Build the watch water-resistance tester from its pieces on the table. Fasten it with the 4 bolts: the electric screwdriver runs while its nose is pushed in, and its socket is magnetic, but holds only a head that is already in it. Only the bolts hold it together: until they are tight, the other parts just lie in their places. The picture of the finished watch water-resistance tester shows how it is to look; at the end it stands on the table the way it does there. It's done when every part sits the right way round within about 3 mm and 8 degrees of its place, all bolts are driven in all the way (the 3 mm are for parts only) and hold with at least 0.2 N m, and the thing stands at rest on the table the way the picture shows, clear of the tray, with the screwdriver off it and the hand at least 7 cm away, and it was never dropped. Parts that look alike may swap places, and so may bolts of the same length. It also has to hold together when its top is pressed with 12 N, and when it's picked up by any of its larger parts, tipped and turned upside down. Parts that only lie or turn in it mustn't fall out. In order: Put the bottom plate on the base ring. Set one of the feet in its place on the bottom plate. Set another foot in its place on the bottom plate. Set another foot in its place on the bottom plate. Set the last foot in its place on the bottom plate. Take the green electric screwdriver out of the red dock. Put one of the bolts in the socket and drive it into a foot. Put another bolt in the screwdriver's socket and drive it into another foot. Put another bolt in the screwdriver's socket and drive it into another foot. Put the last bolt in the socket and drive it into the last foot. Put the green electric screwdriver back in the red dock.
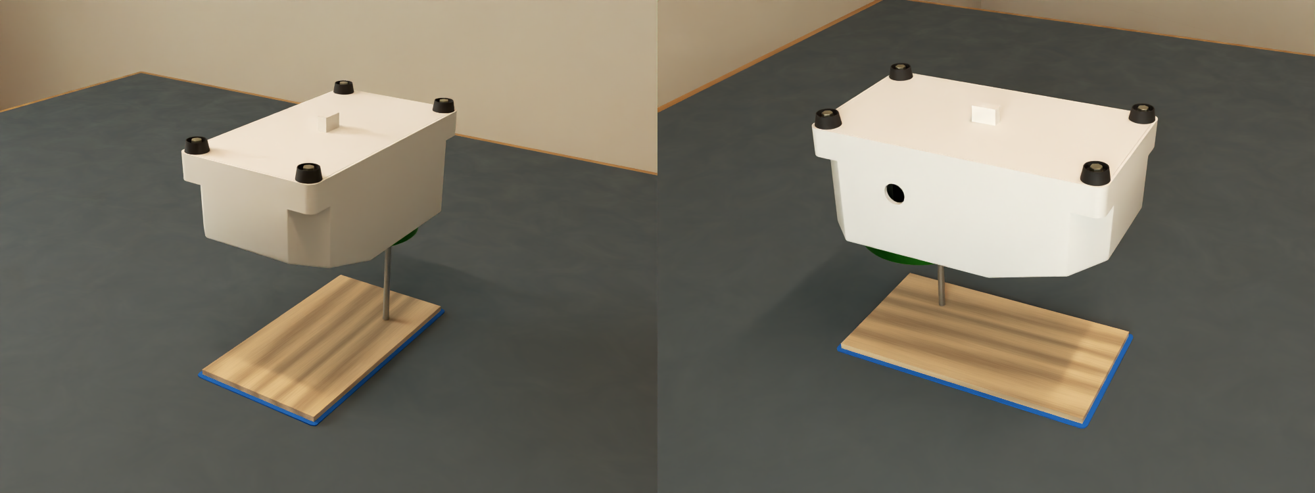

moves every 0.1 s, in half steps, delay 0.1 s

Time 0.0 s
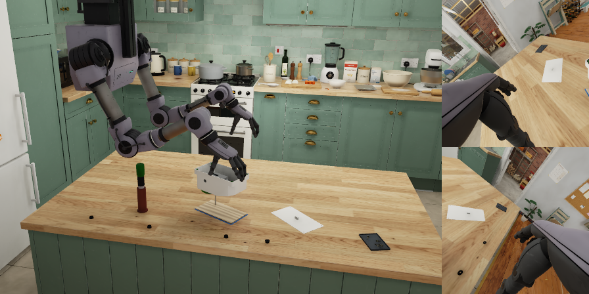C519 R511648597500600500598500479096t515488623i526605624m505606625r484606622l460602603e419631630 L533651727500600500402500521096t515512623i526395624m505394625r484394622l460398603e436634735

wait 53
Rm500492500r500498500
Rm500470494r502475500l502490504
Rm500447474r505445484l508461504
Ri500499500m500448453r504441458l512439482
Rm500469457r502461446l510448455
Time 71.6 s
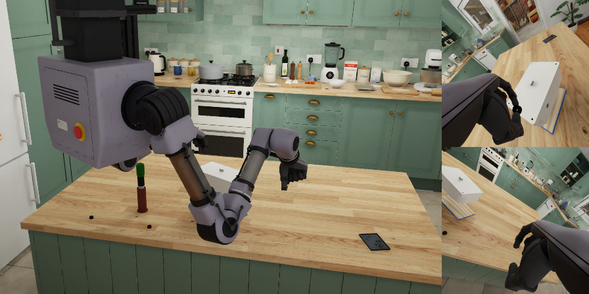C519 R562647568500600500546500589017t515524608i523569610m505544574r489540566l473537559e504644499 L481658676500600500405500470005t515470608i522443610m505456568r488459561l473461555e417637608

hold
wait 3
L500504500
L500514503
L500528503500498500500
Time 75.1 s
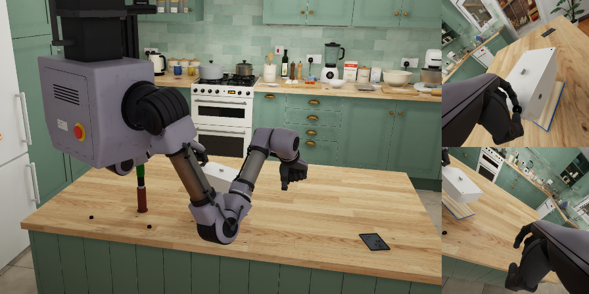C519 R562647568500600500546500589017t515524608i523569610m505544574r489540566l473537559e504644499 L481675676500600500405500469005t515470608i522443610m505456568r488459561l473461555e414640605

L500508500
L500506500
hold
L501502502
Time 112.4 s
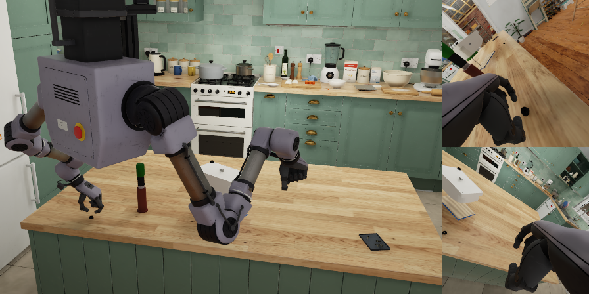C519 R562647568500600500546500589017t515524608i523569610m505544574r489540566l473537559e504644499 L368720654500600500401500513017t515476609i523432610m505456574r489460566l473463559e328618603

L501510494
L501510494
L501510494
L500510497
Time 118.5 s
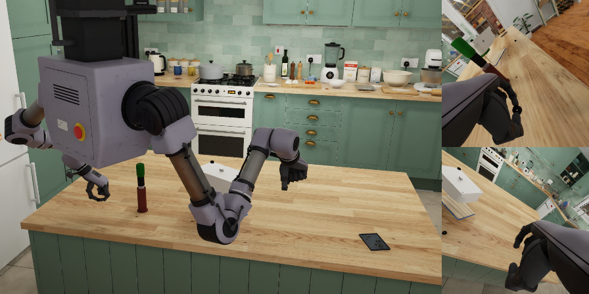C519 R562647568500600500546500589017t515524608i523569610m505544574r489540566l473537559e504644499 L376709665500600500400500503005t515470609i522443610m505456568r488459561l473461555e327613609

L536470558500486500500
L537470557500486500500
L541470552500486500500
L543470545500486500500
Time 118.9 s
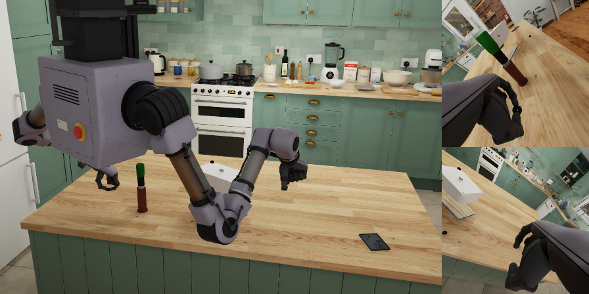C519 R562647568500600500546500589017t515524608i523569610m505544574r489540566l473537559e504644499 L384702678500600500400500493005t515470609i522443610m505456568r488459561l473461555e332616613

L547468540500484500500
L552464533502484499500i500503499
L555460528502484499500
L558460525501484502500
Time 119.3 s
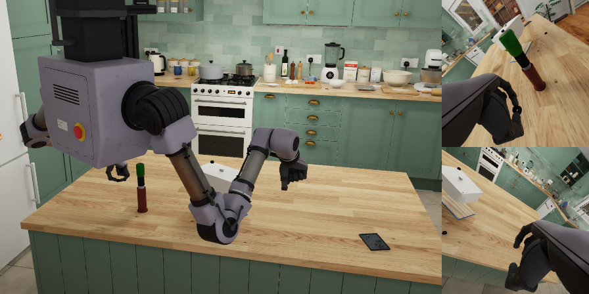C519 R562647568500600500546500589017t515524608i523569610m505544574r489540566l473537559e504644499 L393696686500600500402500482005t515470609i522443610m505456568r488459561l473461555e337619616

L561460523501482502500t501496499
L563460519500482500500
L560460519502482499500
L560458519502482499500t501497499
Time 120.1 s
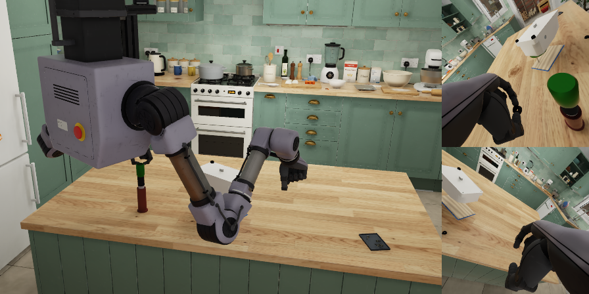C519 R562647568500600500546500589017t515524608i523569610m505544574r489540566l473537559e504644499 L420678695500600500410500457005t516470609i522443610m505456568r488459561l473461555e356630617

L562466492500484500500
L563468483501486502500
L564468478501486502500
L566468474500486500500
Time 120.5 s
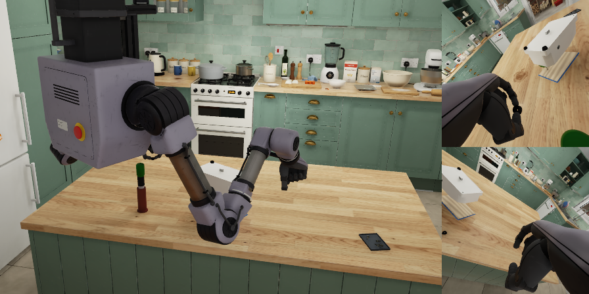C519 R562647568500600500546500589017t515524608i523569610m505544574r489540566l473537559e504644499 L432672693500600500415500448005t516470609i522443610m505456568r488459561l473461555e365635616

L563468473500486500500
L560468470500488500500
L560468470500488500500i500503498
L565468472500486500500
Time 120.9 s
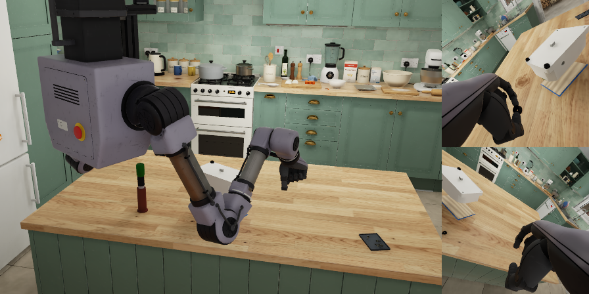C519 R562647568500600500546500589017t515524608i523569610m505544574r489540566l473537559e504644499 L445665687500600500420500440005t516469609i522443610m505456568r488459561l473461555e380641611

L558472477500488500500
L545478480500492500500
L526486487500494500500
hold
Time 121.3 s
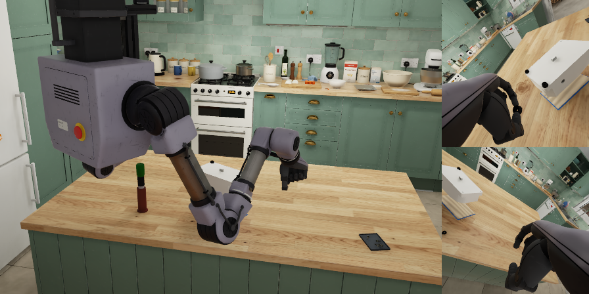C519 R562647568500600500546500589017t515524608i523569610m505544574r489540566l473537559e504644499 L457659682500600500426500433005t516470609i522443610m505456568r488459561l473461555e396643606

L503500500
hold
L500500500
B500499498
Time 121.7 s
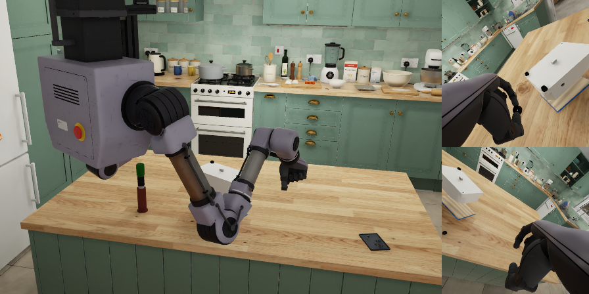C519 R562647568500600500546500589017t515524608i523569610m505544574r489540566l473537559e504644499 L458658681500600500427500432005t516470609i522443610m505456568r488459561l473461555e399643605

B500496489
B499491474
B498485457
B497479442
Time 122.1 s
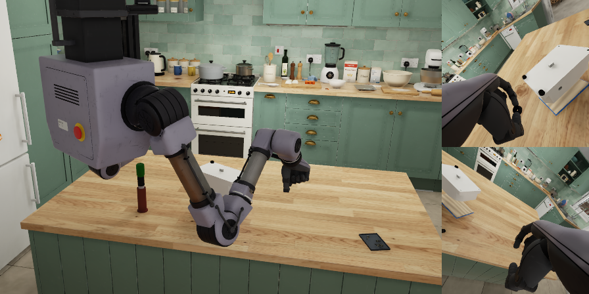C519 R564647562500600500549500587017t515524608i523569610m505544574r489540566l473537559e504644495 L464658679500600500424500435005t516470609i522443610m505456568r488459561l473461555e402643604

B497476434
B497476432
B497477434
B497480444
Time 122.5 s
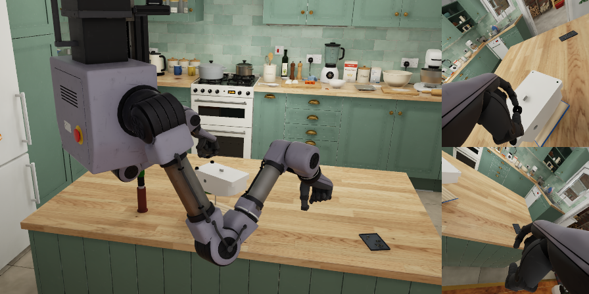C519 R574647528500600500564500577017t515524608i523569610m505544574r489540566l473537559e503644473 L497658661500600500414500450005t516470609i522443610m505456568r488459561l473461555e423643599

B498485457
L498498501500500500500 B499491474
hold
L498498504
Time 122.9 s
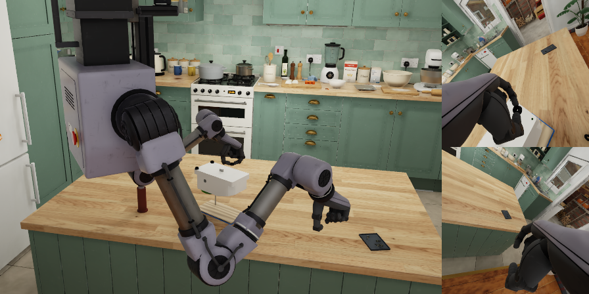C519 R578647502500600500574500567017t515524608i523569610m505544574r489540566l473537559e500644457 L519658644500600500408500462005t516470609i522443610m505456568r488459561l473461555e437643593

L498500504
hold
hold
hold
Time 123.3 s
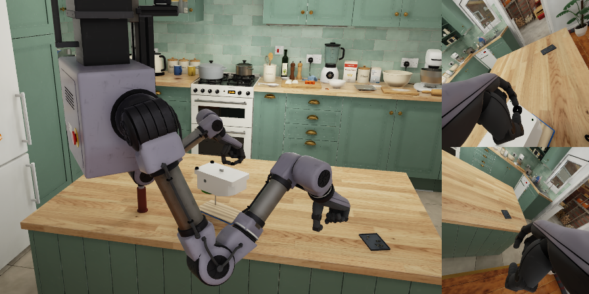C519 R577647503500600500574500568017t515524608i523569610m505544574r489540566l473537559e500644458 L519658645500600500408500461005t516470609i522443610m505456568r488459561l473461555e437643593

hold
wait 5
L500506500
L498518501
L497530502
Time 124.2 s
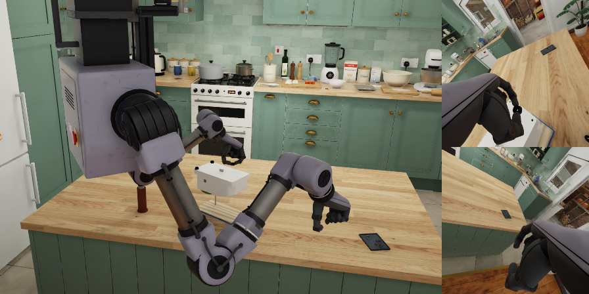C519 R577647503500600500574500568017t515524608i523569610m505544574r489540566l473537559e500644458 L519659645500600500408500461005t516470609i522443610m505456568r488459561l473461555e436644593

L498538501
L500538500i500502499
L500534500
L499524498
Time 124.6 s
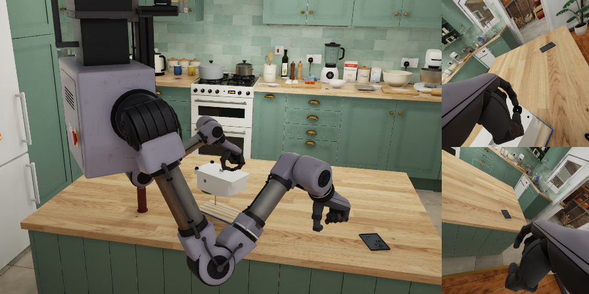C519 R577647503500600500574500568017t515524608i523569610m505544574r489540566l473537559e500644458 L518666645500600500408500461005t516470609i522443610m505456568r488459561l473461555e435644592

L499512498
hold
hold
hold
hold
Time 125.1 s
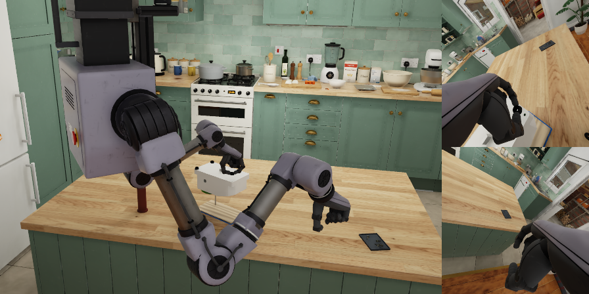C519 R577647503500600500574500568017t515524608i523569610m505544574r489540566l473537559e500644458 L518669645500600500408500461005t516469609i522443610m505456568r488459561l473461555e434645591

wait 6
Lt500496498
hold
L500502500
L500508500t501497499i500503499
L500512500
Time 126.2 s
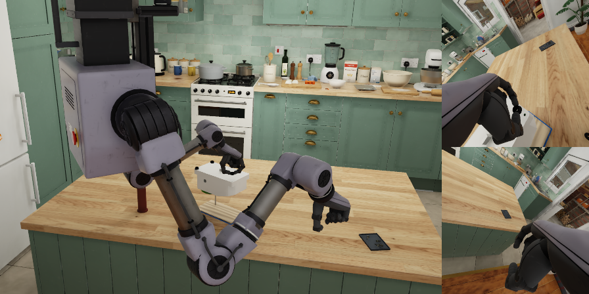C519 R577647503500600500574500568017t515524608i523569610m505544574r489540566l473537559e500644458 L518669645500600500408500461004t515469608i522443610m505456568r488459561l473461555e434645591

L500512500
L500512500
L500512500
L500512500
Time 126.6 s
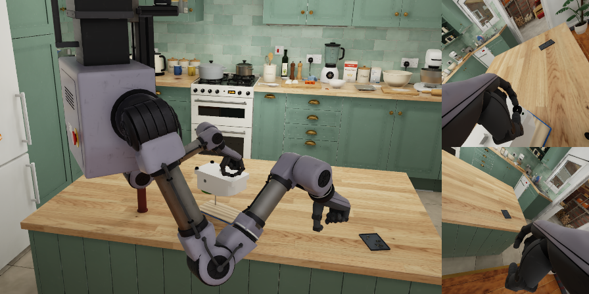C519 R577647503500600500574500568017t515524608i523569610m505544574r489540566l473537559e500644458 L518671645500600500408500461004t515469608i522443610m505456568r488459561l473461555e433645590

L500512500
L498512501
L500510500
L500510500
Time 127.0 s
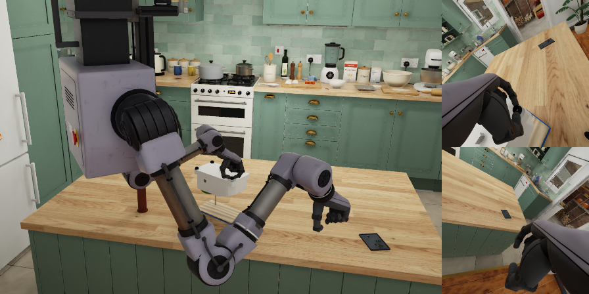C519 R577647503500600500574500568017t515524608i523569610m505544574r489540566l473537559e500644458 L518674645500600500408500461004t515469608i522443610m505456568r488459561l473461555e433645590

L500508500
L500506500
hold
L501502502
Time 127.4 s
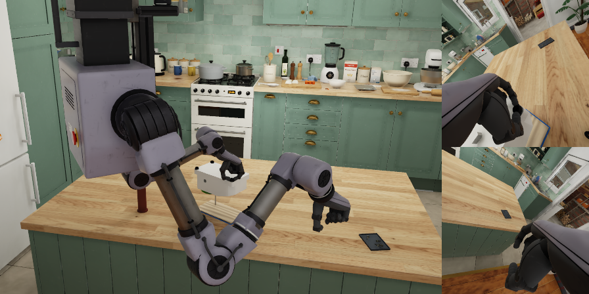C519 R577647503500600500574500568017t515524608i523569610m505544574r489540566l473537559e500644458 L518676645500600500408500461004t515469608i522443610m505456568r488459561l473461555e433646590

L501502502
L501504502
L500504500
L500504500
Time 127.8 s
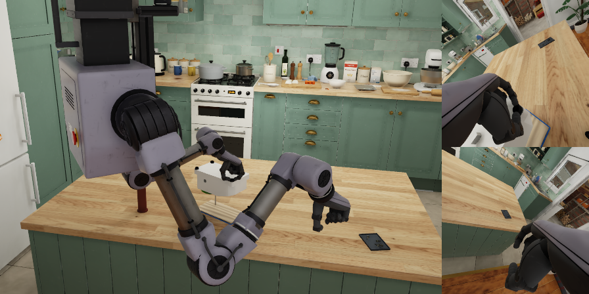C519 R577647503500600500574500568017t515524608i523569610m505544574r489540566l473537559e500644458 L518676645500600500408500461004t515469608i522443610m505456568r488459561l473461555e433646590

L500500500
hold
hold
hold
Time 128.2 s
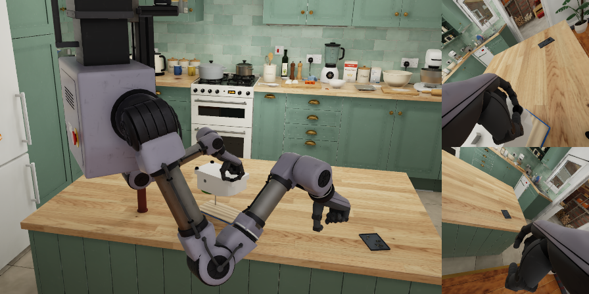C519 R577647503500600500574500568017t515524608i523569610m505544574r489540566l473537559e500644458 L518676645500600500408500461005t515469608i522443610m505456568r488459561l473461555e433646590

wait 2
Lt501498499i500502499
Lt500499500i500501500
Lt500501500i500499500
hold
Lt500501500i500499500
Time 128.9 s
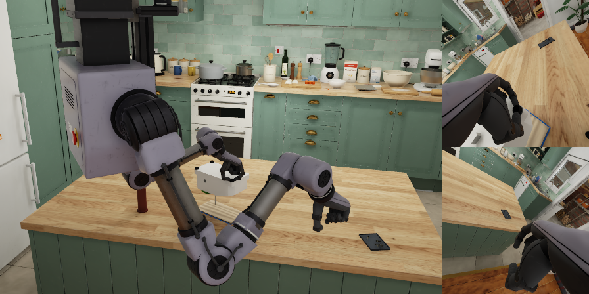C519 R577647503500600500574500568017t515524608i523569610m505544574r489540566l473537559e500644458 L518676645500600500408500461005t515470609i522442610m505456568r488459561l473461555e433646590

Lt500501500i500499500
Lt500503500i500496500
Lt500506500i501492499m500500502r500500502l500500501
Li501492499m500500504r500501503l500501503
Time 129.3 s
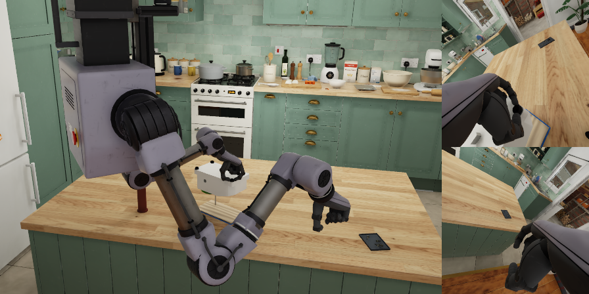C519 R577647503500600500574500568017t515524608i523569610m505544574r489540566l473537559e500644458 L518676645500600500408500461008t515471609i522440610m505456568r488459561l473461555e433646590

Lt500502500m500500504r500501504
Li500498500m500500503l500501503
Lm500500502r500500502
hold
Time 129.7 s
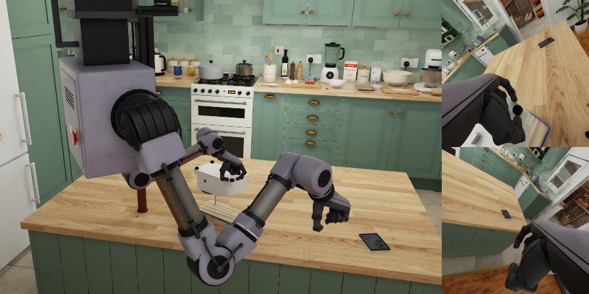C519 R577647503500600500574500568017t515524608i523569610m505544574r489540566l473537559e500644458 L518676645500600500408500461016t515475609i523433609m505456573r489460565l473463558e433646590

Lm500500501r500500501
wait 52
L500488500
L502468499i500499500
L498454491500504500500
L495452478500512500500
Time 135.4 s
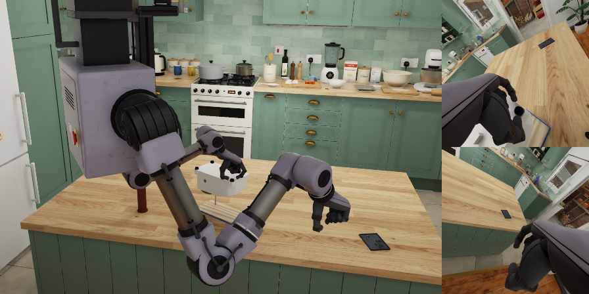C519 R577647503500600500574500568017t515524608i523569610m505544574r489540566l473537559e500644458 L518673645500600500408500461016t515475608i523432609m505457574r489460566l473463559e433645590

L489466457500522500500
L486486437498530501500
L485506430498532501500
L486522434497532500500
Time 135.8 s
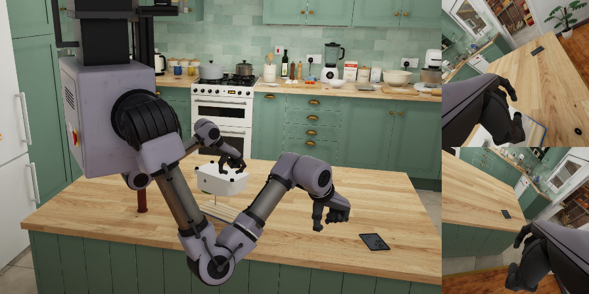C519 R577647503500600500574500568017t515524608i523569610m505544574r489540566l473537559e500644458 L517666637500600500403500475016t515475608i523432609m505457574r489460566l473463559e432646588

L489544450497526500500
L490564465500520500500
L493586472500514500500
L497598477500510500500
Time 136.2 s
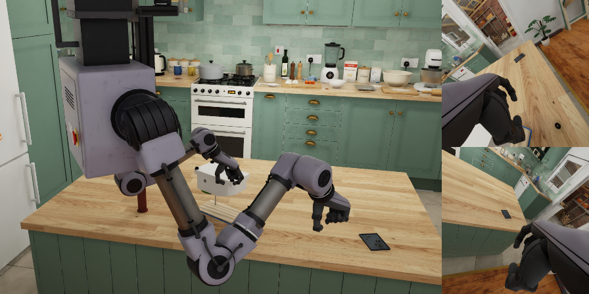C519 R577647503500600500574500568017t515524608i523569610m505544574r489540566l473537559e500644458 L514674626500600500400500494016t515475608i523432609m505457574r489460566l473463559e428649581

L496606482500508500500
L495604484500508500500
L493600485499508498500
L496584488
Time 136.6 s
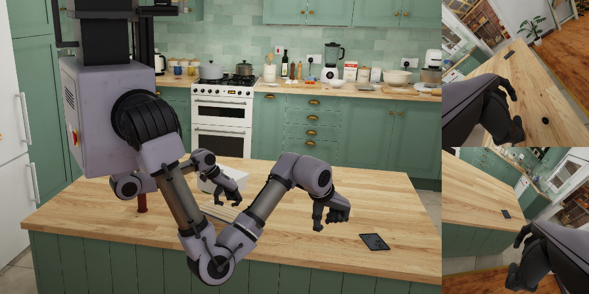C519 R577647503500600500574500568017t515524608i523569610m505544574r489540566l473537559e500644458 L513696622500600499400500501016t515475608i523432609m505457574r489460566l473463559e425650576

L498570494500504500500
L499560496
L499552498
L500544500
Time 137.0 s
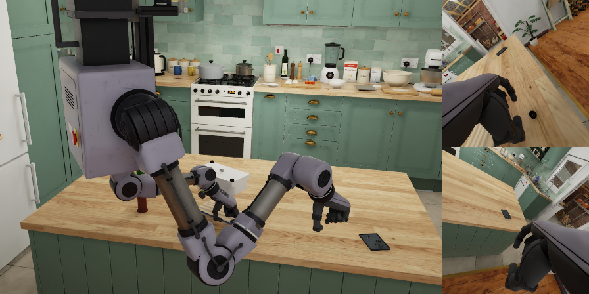C519 R577647503500600500574500568017t515524608i523569610m505544574r489540566l473537559e500644458 L513712620500600499400500504016t515475608i523432609m505457574r489460566l473463559e426650576

L501526502
L502510499
hold
hold
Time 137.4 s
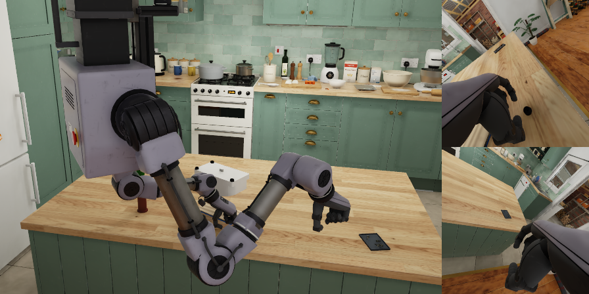C519 R577647503500600500574500568017t515524608i523569610m505544574r489540566l473537559e500644458 L513718620500600499400500504016t515475608i523432609m505457574r489460566l473463559e427649576

hold
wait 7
L500502500
L502504499
L502508496
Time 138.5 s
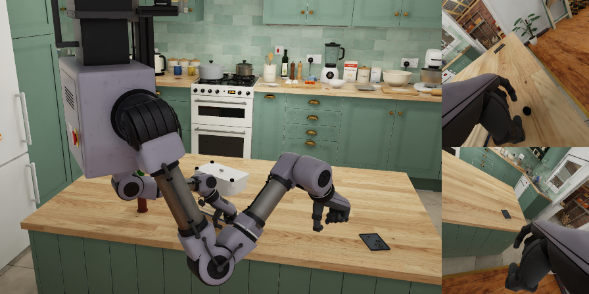C519 R577647503500600500574500568017t515524608i523569610m505544574r489540566l473537559e500644458 L513718620500600499400500504016t515475608i523432609m505457574r489460566l473463559e427649576

L501510494
L501510494
L501510494
L501510494
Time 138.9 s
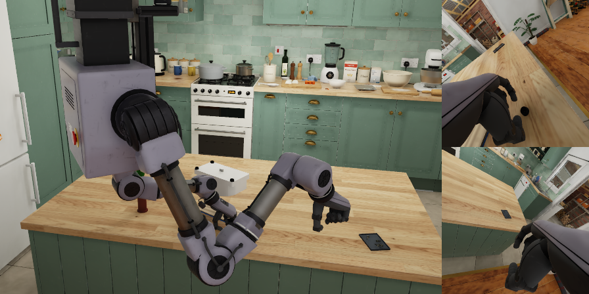C519 R577647503500600500574500568017t515524608i523569610m505544574r489540566l473537559e500644458 L513720619500600499400500504016t515475608i523432609m505457574r489460566l473463559e427649576

L501512494
L502512496
L500510497
L500508497
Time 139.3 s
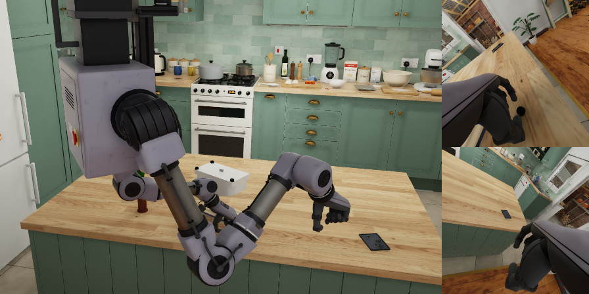C519 R577647503500600500574500568017t515524608i523569610m505544574r489540566l473537559e500644458 L513723618500600499400500504016t515475608i523432609m505457574r489460566l473463559e428649575

L499510498
L500510500
L501510502
L501510502
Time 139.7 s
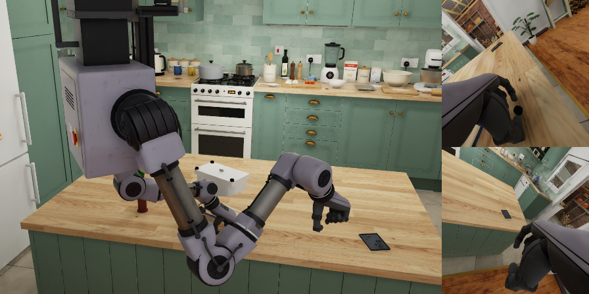C519 R577647503500600500574500568017t515524608i523569610m505544574r489540566l473537559e500644458 L513725617500600499400500504016t515475608i523432609m505457574r489460566l473463559e429649575

L500508500
L500504500
L500500500
Lt500501500
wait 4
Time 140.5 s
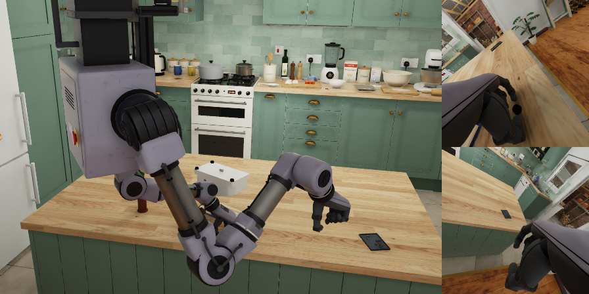C519 R577647503500600500574500568017t515524608i523569610m505544574r489540566l473537559e500644458 L513726618500600499400500504017t515476608i523432609m505457574r489460566l473463559e429649575

Lt500498500i500502500
Lt500495500i499505500
hold
Li499505500
Li499505500
Lt500499500
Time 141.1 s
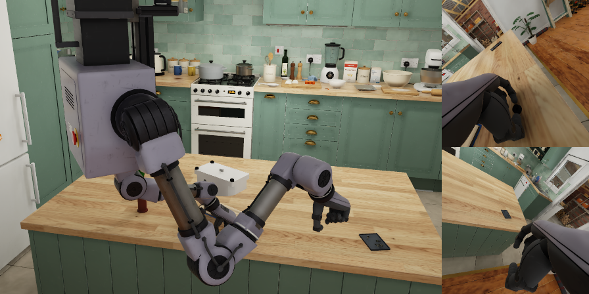C519 R577647503500600500574500568017t515524608i523569610m505544574r489540566l473537559e500644458 L513726618500600499400500504010t515471608i522437609m505457574r489460566l473463559e429649575

Lt500498500i499505500
Lt500497500i500505500
Lt500496500i500505500
Lt500499499i500501499
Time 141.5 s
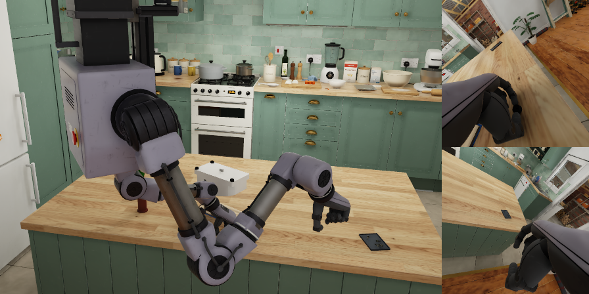C519 R577647503500600500574500568017t515524608i523569610m505544574r489540566l473537559e500644458 L513726618500600499400500504005t515470608i522442610m505457574r489460566l473463559e429649575

Lt501498499i500501498m500500498r500500498l500500498
Lm500500497r500500497
Lt501496499i500503499m500500497l500500498
Lm500500497r500500497l500499498
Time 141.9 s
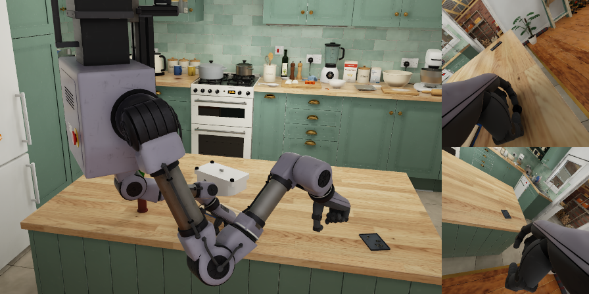C519 R577647503500600500574500568017t515524608i523569610m505544574r489540566l473537559e500644458 L513726618500600499400500504005t515470608i522442609m505456572r489460564l473463558e429649575

Li500504499m500500497
Lr500499498
Ll500500499
hold
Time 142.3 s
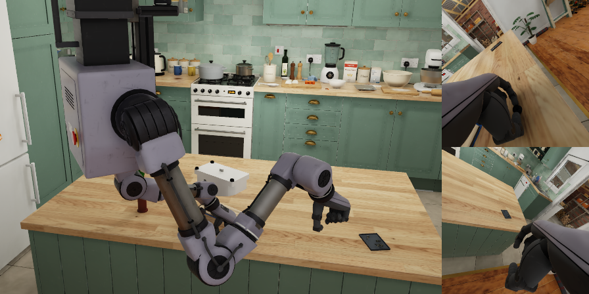C519 R577647503500600500574500568017t515524608i523569610m505544574r489540566l473537559e500644458 L513726618500600499400500504005t515470608i522442610m505456568r488459561l473462555e429649575

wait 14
L500494500
L499478498
L499458498t500497499
L501438502
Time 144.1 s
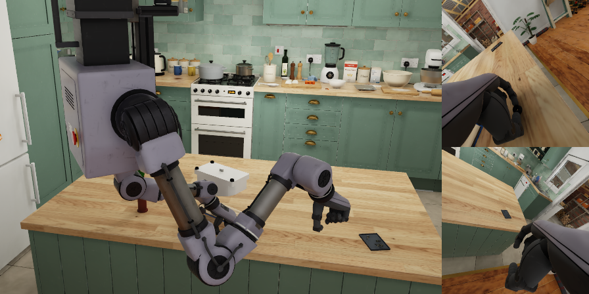C519 R577647503500600500574500568017t515524608i523569610m505544574r489540566l473537559e500644458 L513724618500600499400500504005t515470608i522442610m505456568r488459561l473462555e429649575

L504430505
L505424506500498500500
L505426506
L505428506500498500500
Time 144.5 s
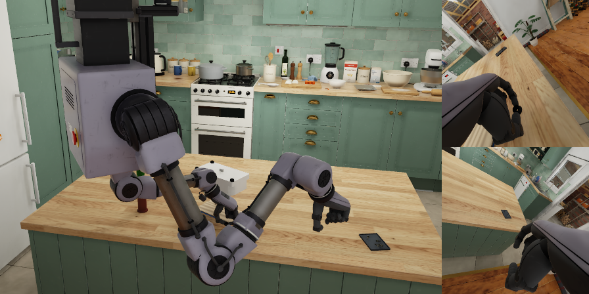C519 R577647503500600500574500568017t515524608i523569610m505544574r489540566l473537559e500644458 L514710618500600499400500503005t515470608i522442610m505456568r488459561l473462555e426650574

L505428509500498500500
L503426508
L505426506498498501500
L505426506
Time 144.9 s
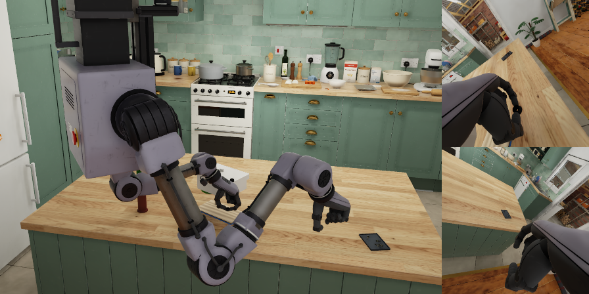C519 R577647503500600500574500568017t515524608i523569610m505544574r489540566l473537559e500644458 L514694620501600500400501502005t515470608i522443610m505456568r488459561l473462555e426650575

L503424508500498500500
L503424508500498500500
L503430508
L503428510500498500500
